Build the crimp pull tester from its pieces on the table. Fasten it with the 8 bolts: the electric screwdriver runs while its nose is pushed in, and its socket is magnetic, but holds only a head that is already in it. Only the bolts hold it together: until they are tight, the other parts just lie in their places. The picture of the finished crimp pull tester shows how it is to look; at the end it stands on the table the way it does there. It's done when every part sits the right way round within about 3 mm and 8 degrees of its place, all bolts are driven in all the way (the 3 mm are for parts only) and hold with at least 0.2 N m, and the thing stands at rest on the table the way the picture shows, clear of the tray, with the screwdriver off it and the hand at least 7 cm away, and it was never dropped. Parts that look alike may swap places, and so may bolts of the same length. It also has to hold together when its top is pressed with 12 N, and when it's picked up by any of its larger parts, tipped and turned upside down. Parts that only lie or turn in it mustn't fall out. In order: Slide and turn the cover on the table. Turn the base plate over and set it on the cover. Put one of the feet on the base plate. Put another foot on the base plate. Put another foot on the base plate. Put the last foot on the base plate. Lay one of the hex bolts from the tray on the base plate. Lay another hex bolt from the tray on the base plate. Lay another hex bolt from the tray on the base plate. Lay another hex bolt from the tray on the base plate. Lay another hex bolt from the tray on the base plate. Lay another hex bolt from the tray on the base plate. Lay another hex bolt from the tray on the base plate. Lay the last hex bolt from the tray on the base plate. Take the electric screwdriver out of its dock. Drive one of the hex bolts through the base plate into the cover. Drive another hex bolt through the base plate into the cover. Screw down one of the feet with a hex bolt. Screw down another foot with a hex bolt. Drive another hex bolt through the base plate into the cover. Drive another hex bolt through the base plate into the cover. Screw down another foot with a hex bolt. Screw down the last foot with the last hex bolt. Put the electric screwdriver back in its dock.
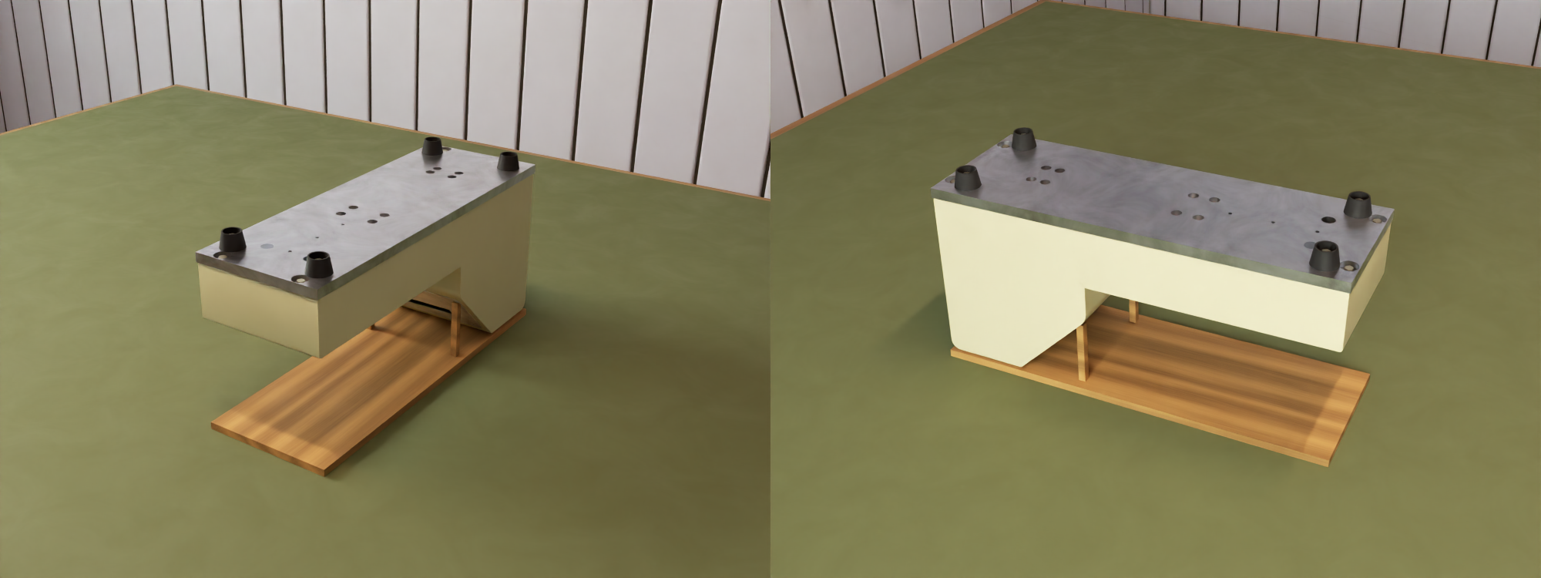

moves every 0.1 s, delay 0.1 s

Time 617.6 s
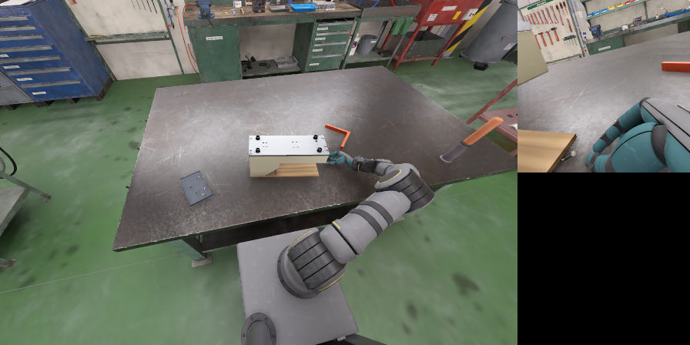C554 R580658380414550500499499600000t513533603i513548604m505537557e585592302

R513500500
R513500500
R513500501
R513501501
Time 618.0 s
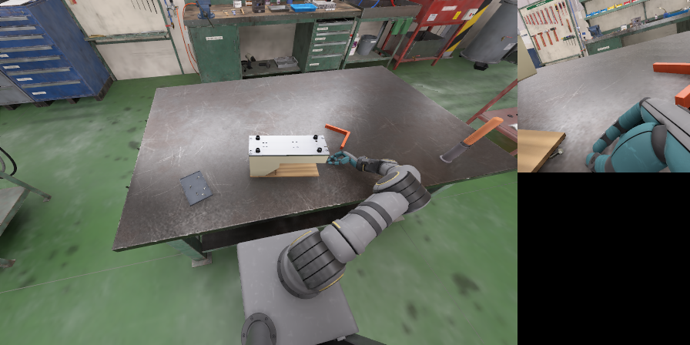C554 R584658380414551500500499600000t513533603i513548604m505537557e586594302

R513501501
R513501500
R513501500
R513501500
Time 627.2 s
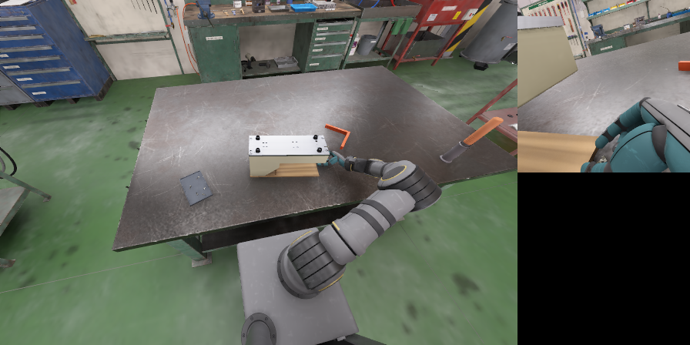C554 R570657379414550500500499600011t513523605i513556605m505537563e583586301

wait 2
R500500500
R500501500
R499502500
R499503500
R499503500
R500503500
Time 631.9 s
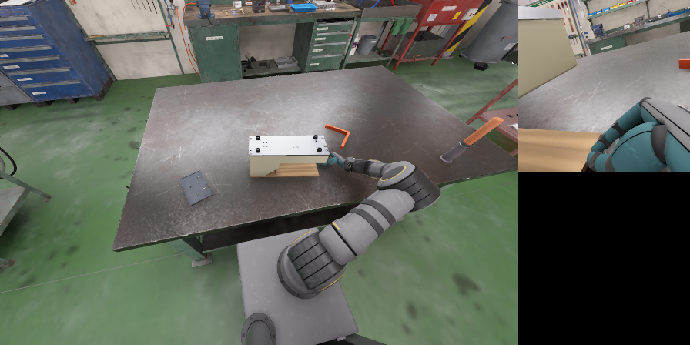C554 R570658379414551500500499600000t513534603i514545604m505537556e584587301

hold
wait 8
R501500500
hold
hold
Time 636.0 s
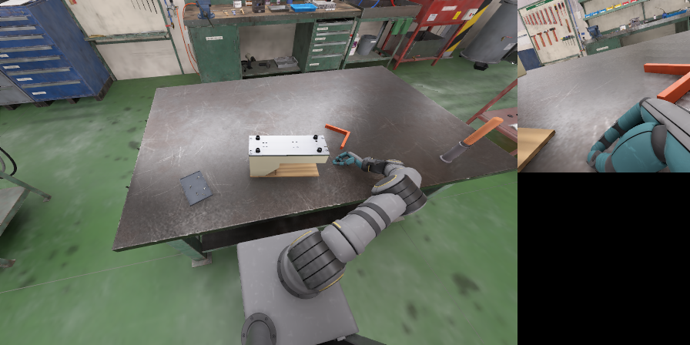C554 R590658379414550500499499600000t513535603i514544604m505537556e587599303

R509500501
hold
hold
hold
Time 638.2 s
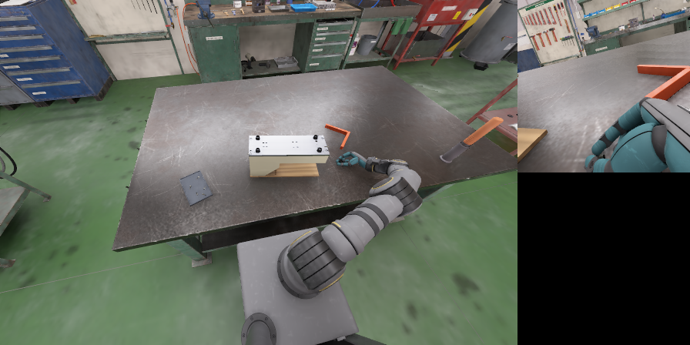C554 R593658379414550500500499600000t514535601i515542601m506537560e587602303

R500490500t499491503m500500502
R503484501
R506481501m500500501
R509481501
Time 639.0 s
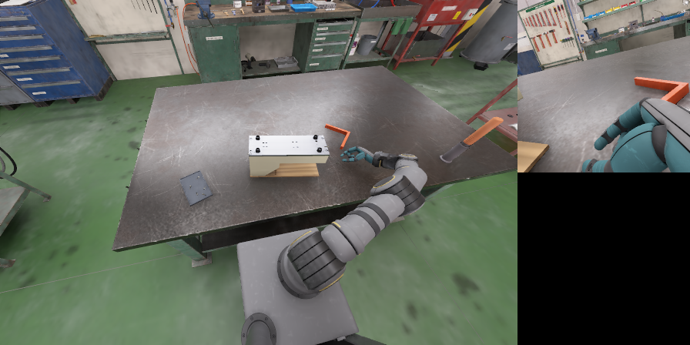C554 R597650379414551500500499600007t513526604i513553605m506537562e587600303

hold
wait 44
R500497500500501497500
R500491499500501493500
R501488498500500488500
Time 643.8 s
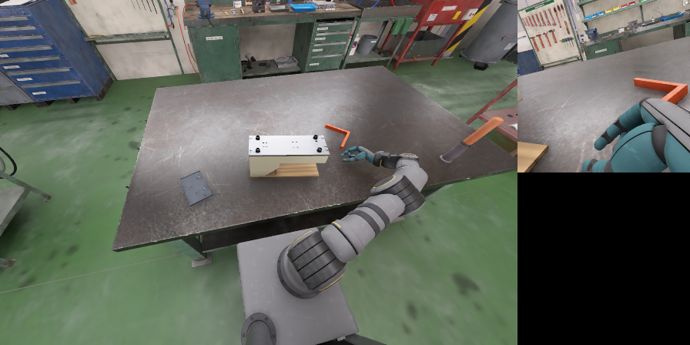C554 R597649379415553501500499600007t513526604i513553605m506537562e587598303

R502490497500500483500
R502494496500500479500
R502496495500500477500
R502497494500500477500
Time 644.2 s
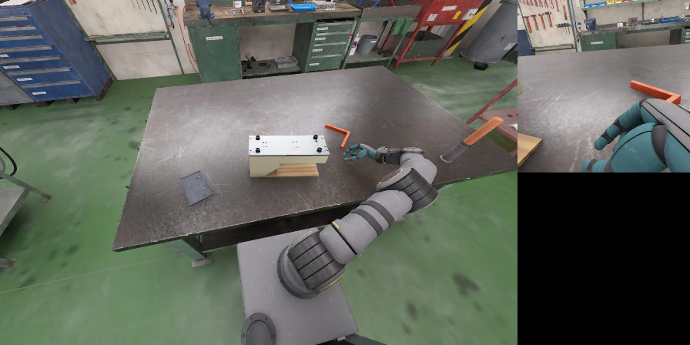C554 R598647378428569501500499600007t513526604i513553605m506537562e584587300

R502497495500500477500
R502498495500499477500
R501498495500499477500
R501499495500499477500
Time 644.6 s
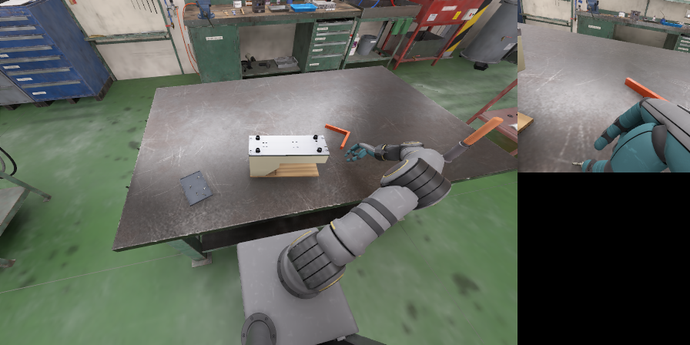C554 R600647376448585501499498600007t513526604i513553605m506537562e579576298

R501499495500500477500
R502499495500500477500
R502499495500500477500
R502499495500500477500
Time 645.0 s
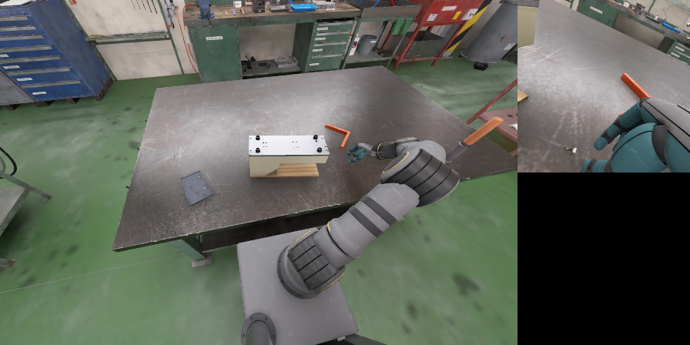C554 R601647374471596501499498600007t513526604i513553605m506537562e572568296

R501499495500500477500
R501499495500500479500
R501499496500500483500
R501500497500500488500
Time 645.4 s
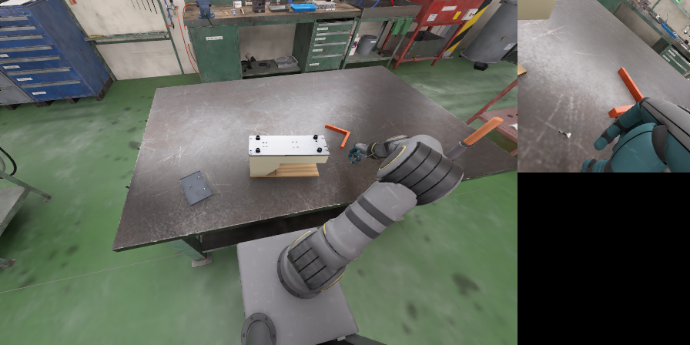C554 R603647372495600501498498600007t513526604i513553605m506537562e566562293

hold
R500500500
hold
hold
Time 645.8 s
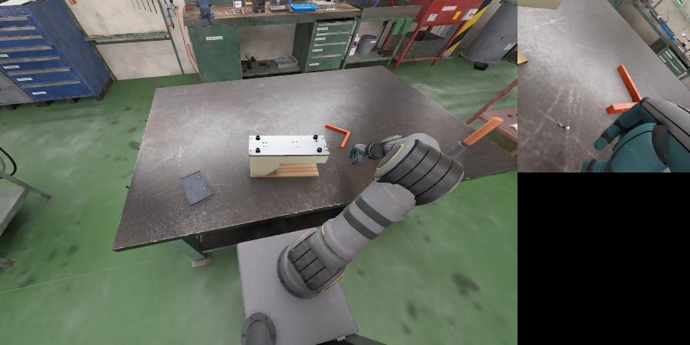C554 R603647372501600502498498600007t513526604i513553605m506537562e565560293

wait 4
Rt500496501i499505501
Rt500485502i499517502
Rt500473501i500527501
Rt500469498i500528498
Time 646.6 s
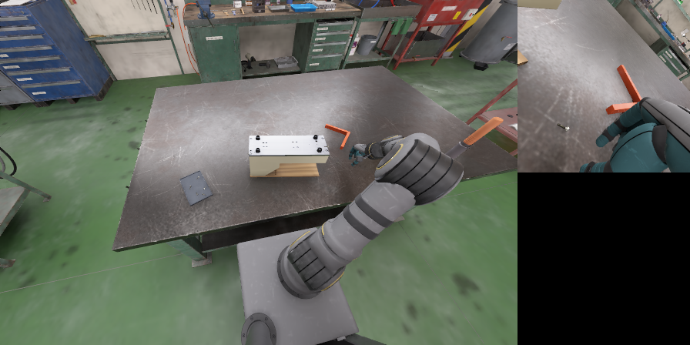C554 R603647372501600501498499600019t513518606i512563607m506537562e565560293

Rt500476497i501521497
hold
hold
hold
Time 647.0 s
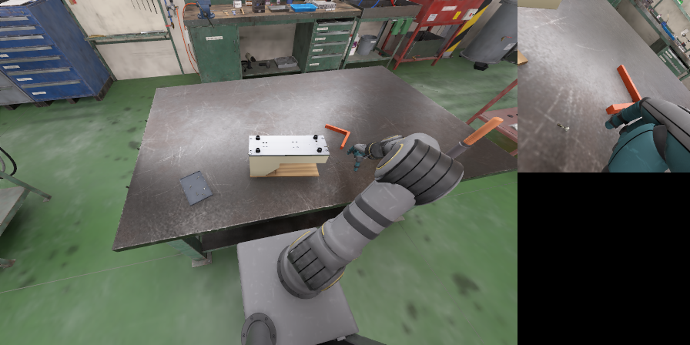C554 R603647372501600501498499600059t512490603i513588604m506537562e565560293

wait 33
R499501501500499500500t500507501i499493501
R496506505500495500500t500509500i499490498
R491512510500490500500t500509498i500488495
R487518515500485500500t500510492i500488488
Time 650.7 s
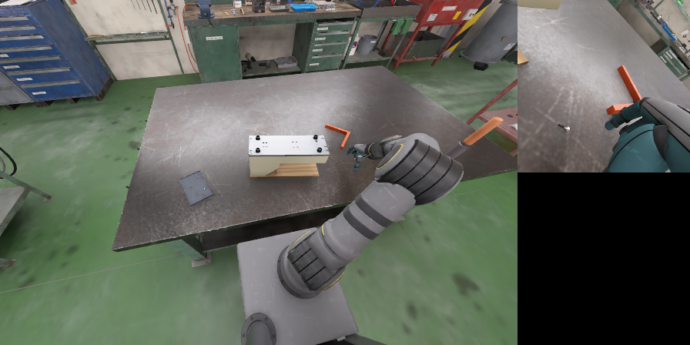C554 R603647372501600502497499600052t513495604i512582604m506537562e565561293

R484521518500482500500t500512487i501489489
R485520516500483500500t500510488i501490492
R488516514500486500500t500511493i501490497
R492510509t501510497i501490499
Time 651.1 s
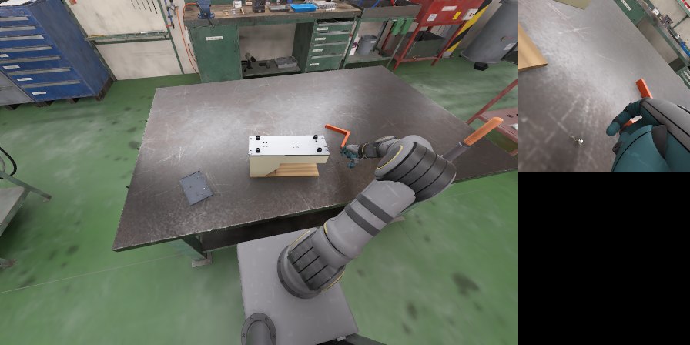C554 R598654378500600501477499597029t513510592i513566592m506537562e570567298

Rt501512499i501488500
Rt501510500i500495500
Rt501507500i501495500
Ri501497500
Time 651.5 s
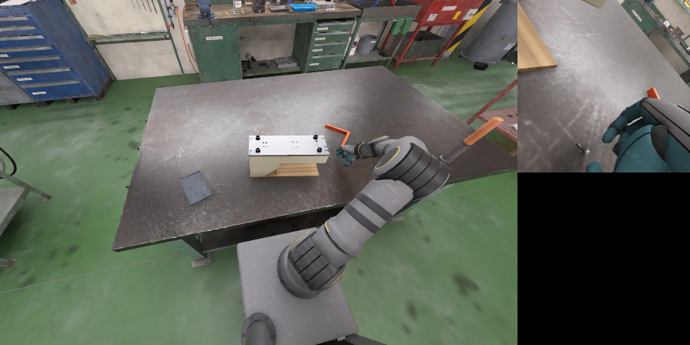C554 R596656380500600501472499596012t514522591i514556592m506537562e571568299

Rt500501500i500499500
Rt500500499i501494498m500500499
Rt501508496i502487494m500500497
Rt502515492i504482490
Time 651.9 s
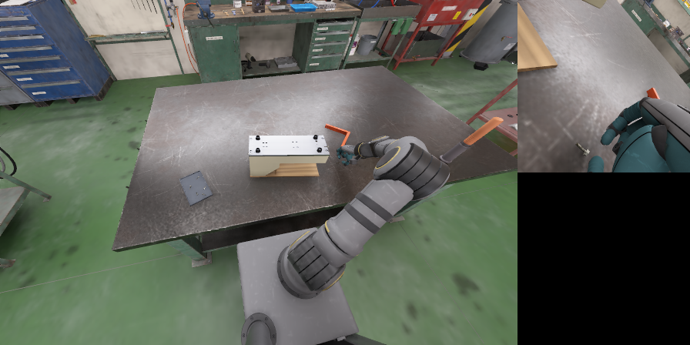C554 R596656380500600502472499596008t514524591i515553591m506537562e571568299

Ri502488493m500500497
Rt499496503i498510505m500500502
Rt499494504m500500502
R497502500500501500500i498510505m500500503
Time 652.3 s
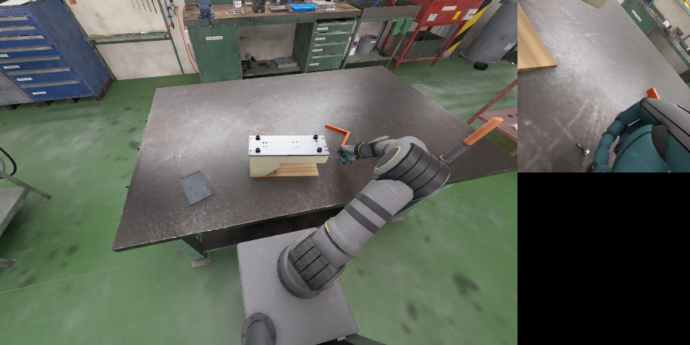C554 R596656380500600502472499596000t515533587i517543587m506537559e571568299

R494505499500502500500
R492508498500503500500
R492509497500503500500
R495507498
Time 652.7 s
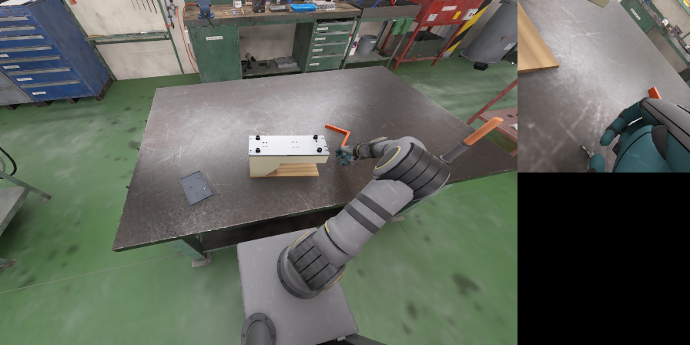C554 R595657379500600502474499597005t514527590i515552592m506537562e570568299

R497505499
R499502500
hold
hold
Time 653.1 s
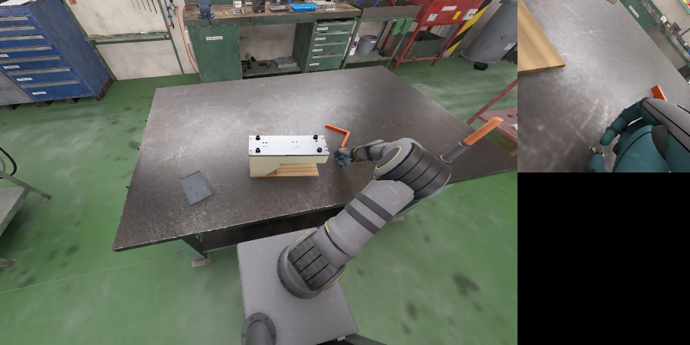C554 R594659379500600502476498597006t514526590i515552592m506537562e570568299

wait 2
R499501500
hold
R499502501
R500502501
R500503501
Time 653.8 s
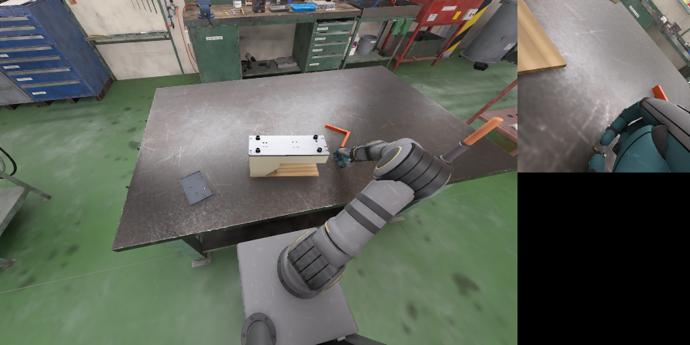C554 R594659379500600502476499597006t514526590i515552592m506537562e571568299

R501503500
R500503500
R500502500
R500500500
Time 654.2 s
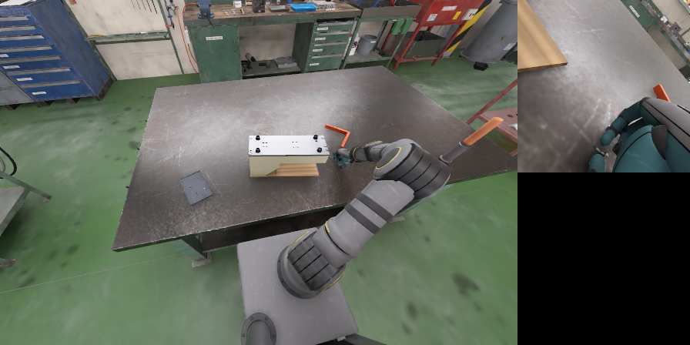C554 R594660379500600502476498597006t514526590i515552591m506537562e571569299

R500499500
Ri499500500
Ri499500500
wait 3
R500500500
R500501500t500504500i500496500
Rt500505500i500495500
hold
Rt500503500i500495500
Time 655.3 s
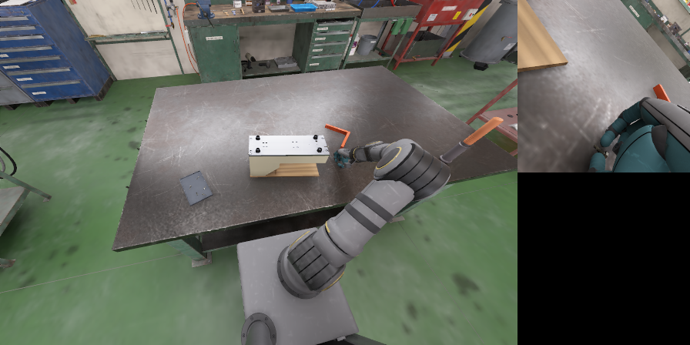C554 R594660379500600502476498597001t514529591i515549591m506537562e571569299

Rt500502500i500495500
Rt500503500
Rt500503500i500496500
Rt500504500
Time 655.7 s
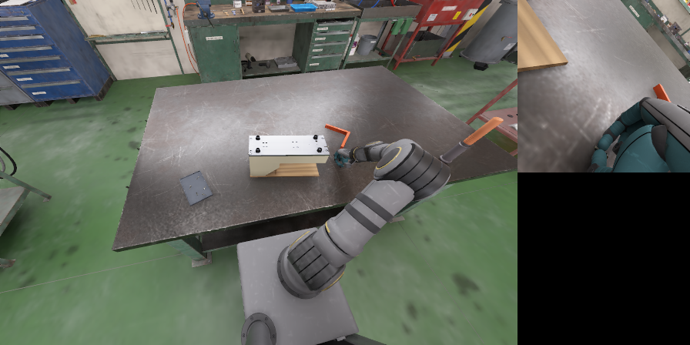C554 R594660379500600502476498597000t514532591i516544591m506537562e571569299

Rt500501499i500499499
Rt501502498i501497498m500500498
Rm500500497
Rt501504498i501496498
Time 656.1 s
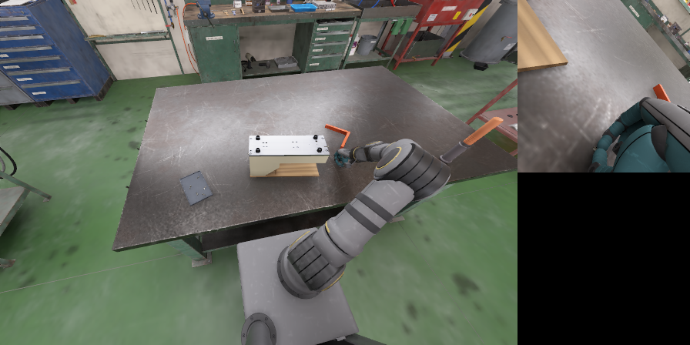C554 R594660379500600502476499597000t514533591i516544591m506537562e571569299

Rm500500497
Rm500500497
Ri500495498
R500495501t500505498m500500497
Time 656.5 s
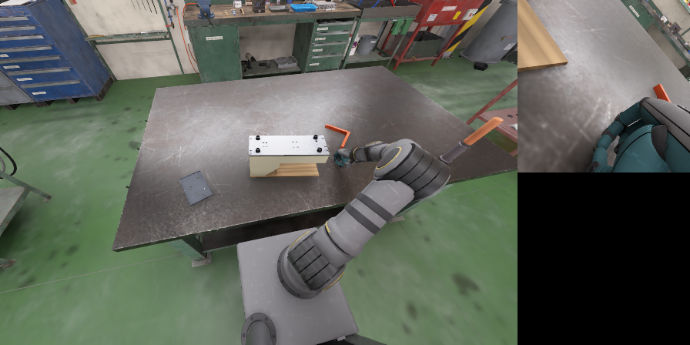C554 R594660379500600502476499597000t515533590i516543591m506537558e571569299

R500487501i501494497
R500485501t501506497m500500498
R500489500m500500498
hold
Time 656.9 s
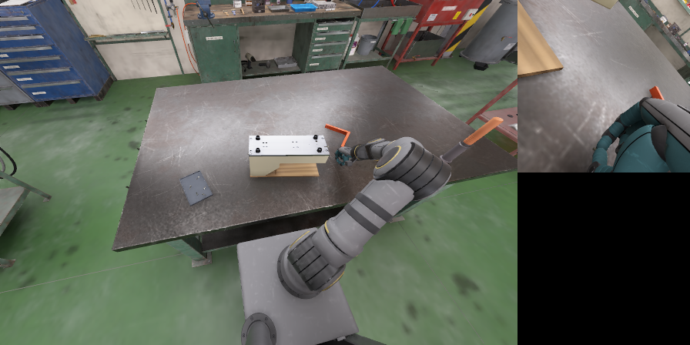C554 R594657379500600502476499597000t515533590i516543592m506537555e570567298

Rm500501498
hold
hold
Ri501494496
R500499501
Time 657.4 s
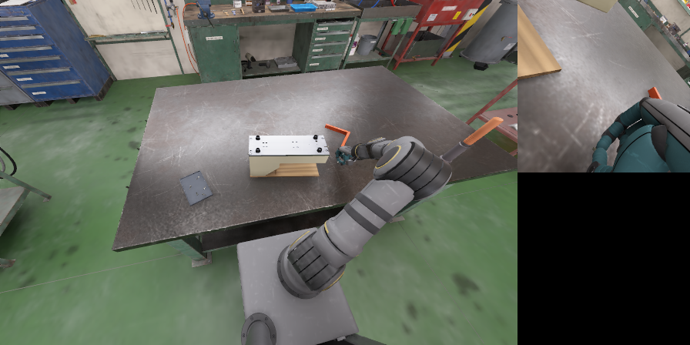C554 R594656379500600502476499597000t515533590i516543592m506538553e569567298

R497492501500501500500
R493481502500502501500
R483468505500504503500
R475458507500506504500
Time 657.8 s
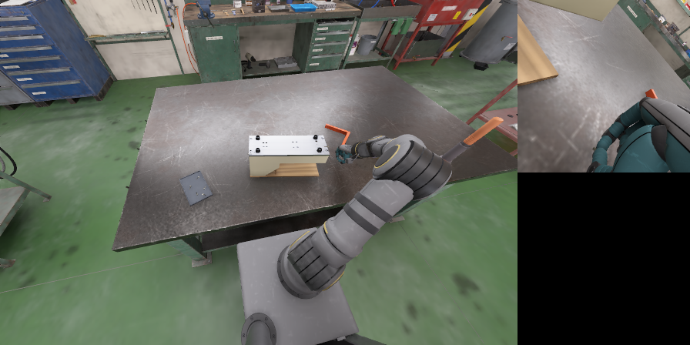C554 R593653379500600502477498597000t515533590i516543592m506538553e568566298

R468452509499508506500
R465449509499509506500
R464449508499509507500
R465448509499509506500
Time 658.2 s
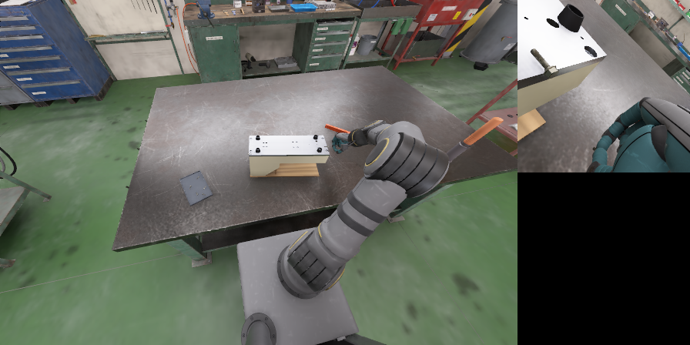C554 R583638382494600501486498599000t515533590i516543592m506538553e559559295

R465450508499509506500
R466454509499508506500
R473471507499506505500
R482491504500504504500
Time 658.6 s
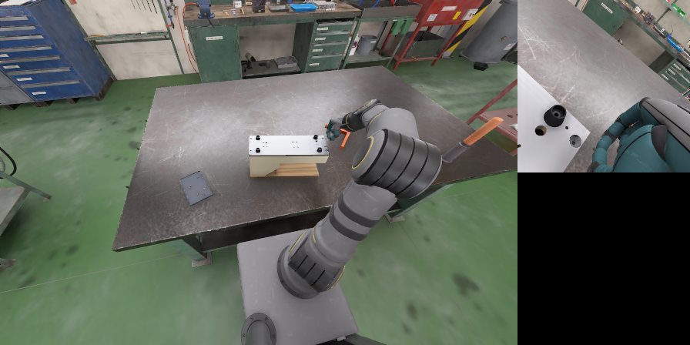C554 R571622384488599501496498600000t515533590i516543592m506538553e550553292

R491504502
R496506501500501501500
hold
hold
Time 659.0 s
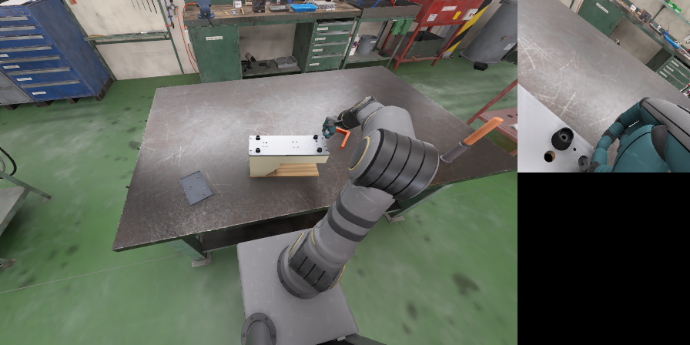C554 R567622385485599501499498600000t515533590i516543592m506538553e548552291

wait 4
R500500500
hold
hold
hold
Rt500505498
R499501501
R498501501
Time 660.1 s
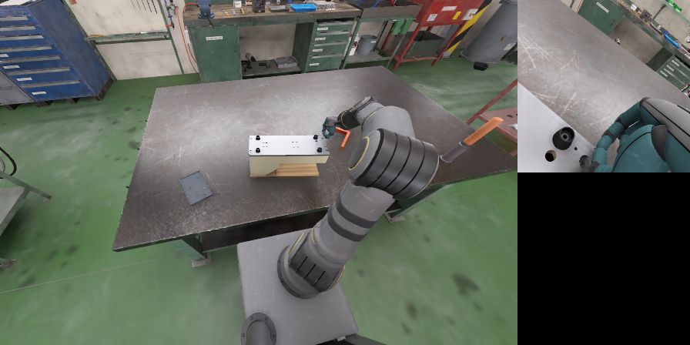C554 R567622385485599501499499600000t515533590i516543592m506538553e548552291

R498502501
R499502501
R500502501
R500502501
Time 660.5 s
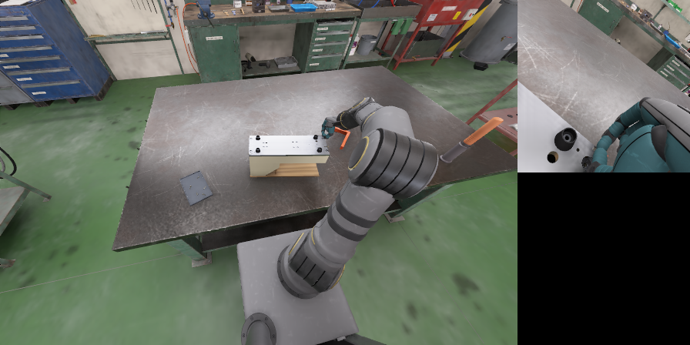C554 R567623385485599501498499600000t515533590i516543592m506538553e548553291

R499502500
R499503500
R499503500
hold
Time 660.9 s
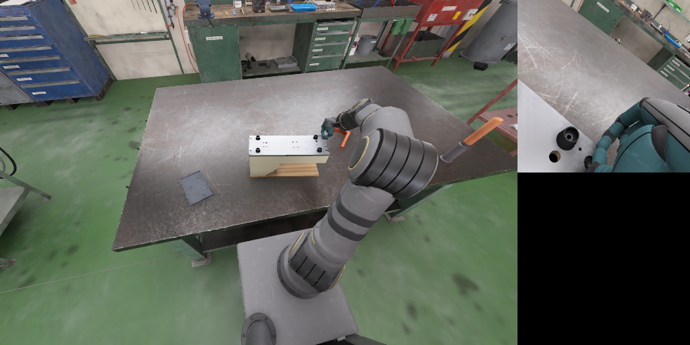C554 R567624385485599501499499600000t515533590i516543592m506538553e548553291

R500502500
R500500500
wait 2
Ri502494495
hold
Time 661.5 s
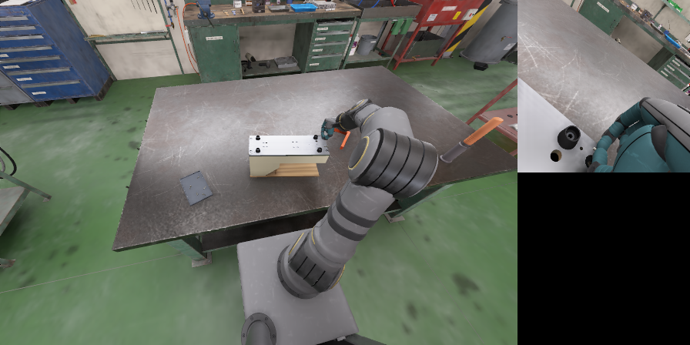C554 R567624385485599501498499600000t515533590i516543592m506538553e548553291

hold
Rt500502499i501496497
Rm500500502
hold
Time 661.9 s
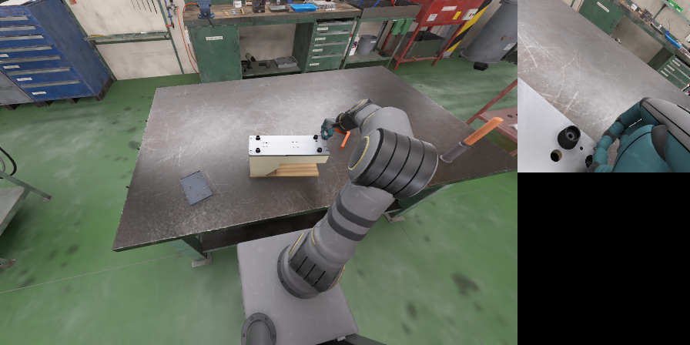C554 R567624385485599501498499600000t515533590i516543592m506538553e548553291

R499500501m500499503
hold
hold
hold
R500501500
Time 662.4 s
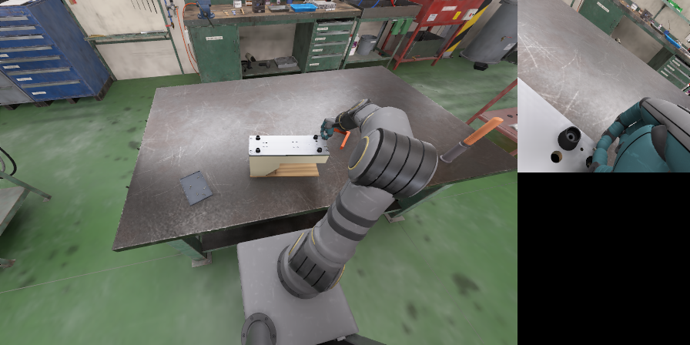C554 R566624385485599501499499600000t515533590i516543591m506537556e548553291

hold
hold
hold
hold
hold
